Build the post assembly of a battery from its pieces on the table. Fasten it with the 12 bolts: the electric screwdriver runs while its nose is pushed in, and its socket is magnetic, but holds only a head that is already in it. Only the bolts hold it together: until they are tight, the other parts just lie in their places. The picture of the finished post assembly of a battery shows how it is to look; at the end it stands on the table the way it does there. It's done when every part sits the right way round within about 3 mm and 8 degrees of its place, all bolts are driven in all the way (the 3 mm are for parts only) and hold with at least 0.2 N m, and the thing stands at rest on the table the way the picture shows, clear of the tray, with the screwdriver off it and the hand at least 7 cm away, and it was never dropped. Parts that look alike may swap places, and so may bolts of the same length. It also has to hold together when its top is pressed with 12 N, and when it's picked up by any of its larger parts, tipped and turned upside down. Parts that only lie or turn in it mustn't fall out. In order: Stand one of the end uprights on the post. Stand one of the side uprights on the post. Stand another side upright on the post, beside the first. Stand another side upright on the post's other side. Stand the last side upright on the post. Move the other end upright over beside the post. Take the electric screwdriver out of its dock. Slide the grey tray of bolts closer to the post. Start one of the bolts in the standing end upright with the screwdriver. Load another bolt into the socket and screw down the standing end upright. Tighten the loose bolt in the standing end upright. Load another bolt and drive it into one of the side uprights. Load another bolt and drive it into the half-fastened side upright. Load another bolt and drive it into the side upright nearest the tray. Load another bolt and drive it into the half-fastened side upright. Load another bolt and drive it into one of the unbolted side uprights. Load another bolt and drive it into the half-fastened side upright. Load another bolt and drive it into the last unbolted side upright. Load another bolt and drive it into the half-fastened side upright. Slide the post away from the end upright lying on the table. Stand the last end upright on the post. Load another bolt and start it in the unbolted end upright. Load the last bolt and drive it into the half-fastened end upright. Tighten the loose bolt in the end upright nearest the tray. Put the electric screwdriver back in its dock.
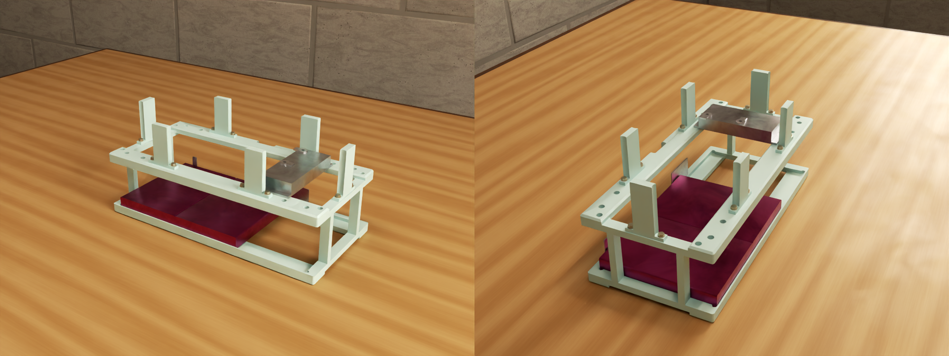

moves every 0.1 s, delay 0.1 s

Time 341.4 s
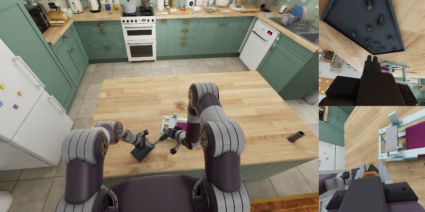C550 R513692358452563561583556507035e540588331 L489729348564576506490501600005e451623314

hold
R501497499
R504492499
R508485500
R513475503501498499500
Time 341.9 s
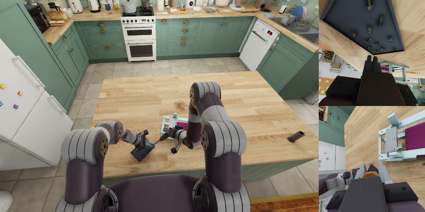C550 R514689358452563561583556507035e542584330 L489729348564576506490501600005e451622314

R517465508501496497500 L500499499499499500500
R518459512502495495500 L500499499496496500500
R517457515503494493500 L500500499490491502500
R516456516504494492500 L500501498481484504500
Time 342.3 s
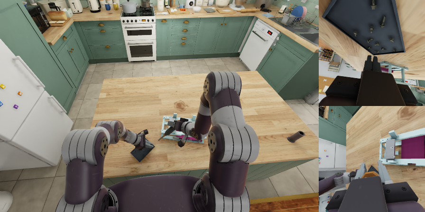C550 R521676362452565559585551513035e548572325 L488729348564577505486505599005e451622314

R517455516504496491500 L500501498475478506500
R518456515504498491500 L500501498472474508500
R518456515504500491500 L499500498471471510500
R518456516504502490500 L500501498472469511500
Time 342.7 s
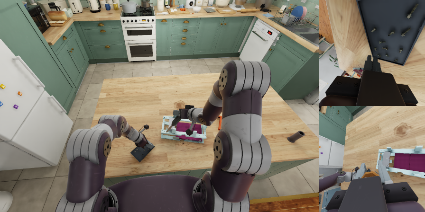C550 R528658369458568560590538521035e551555311 L489730347556582496452537580005e454620319

R520458517503504490500 L500501498473468513500
R527466518501509491500 L499501498475467515500
R536477519498515492500 L499500499477466516500
R543488520495519493500 L500501499479465516500
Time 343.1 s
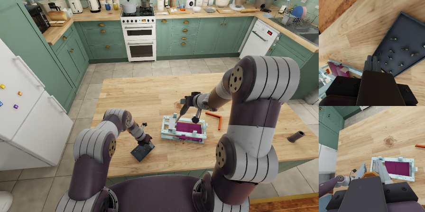C550 R539643377474572564596524513035e550545299 L488730347544589487416546529005e459617325

R547495520494522494500 L499501499481465517500
R549498520495526495500 L499501500483464518500
R549498519496528495500 L499500499486464518500
R545499515496529496500 L499500499489467517500
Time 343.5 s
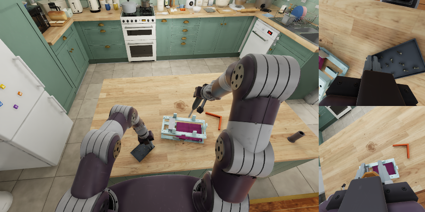C550 R559642386502579562596515478035e552545301 L488731347530594481408524470005e464615328

R541502511496530496500e500517515 L499500499492471515500
R535511506495530496500 L499500499494478511500
R529520500495530497500 L499499499496487507500
R527522497497530496500 L499499500499494503500
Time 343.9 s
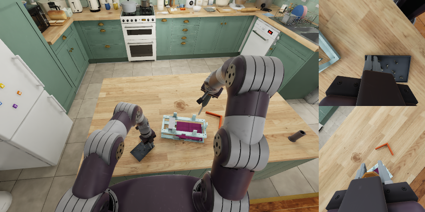C550 R576644390531582548578507438035e552550308 L488729348519596480424502436005e469612328

R525524494498530495500
R523524493499530494500 L499499498500500500500
R520524492499528494500e498534526
R513527487500521495500
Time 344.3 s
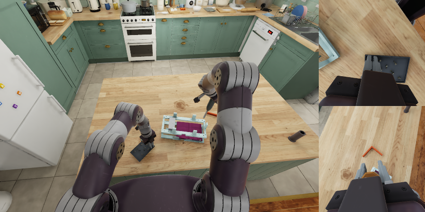C550 R589656388556579524540499408035e552563322 L488729347518596480426500433005e470611328

R506528483500513497500
R501520486500506498500
R499513491
R498505496
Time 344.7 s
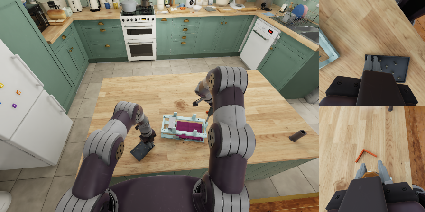C550 R591664383561577517529498404035e551568326 L488728347518596480425500433005e470610328

R499501498
hold
hold
hold
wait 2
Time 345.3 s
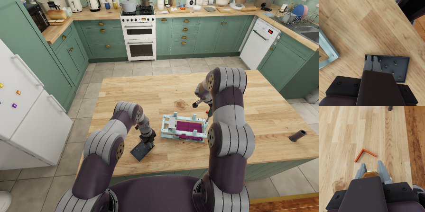C550 R591666383561577517529498404035e551569326 L488728347518596480425500433005e470610328

hold
hold
hold
hold
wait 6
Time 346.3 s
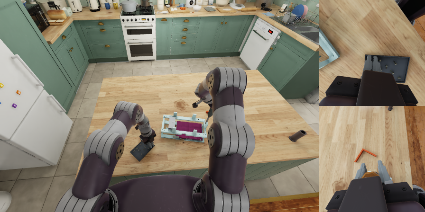C550 R591666383561577517529498404035e551569326 L488728347518596480425500433005e470610328

hold
hold
hold
hold
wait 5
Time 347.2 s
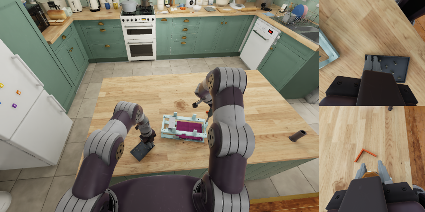C550 R591666383561577517529498404035e551569326 L488728347518596480425500433005e470610328

hold
hold
hold
hold
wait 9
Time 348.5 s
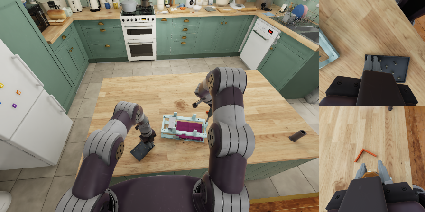C550 R591666383561577517529498404035e551569326 L488728347518596480425500433005e470610328

L499501499
L499502499
L499503498
L499503498
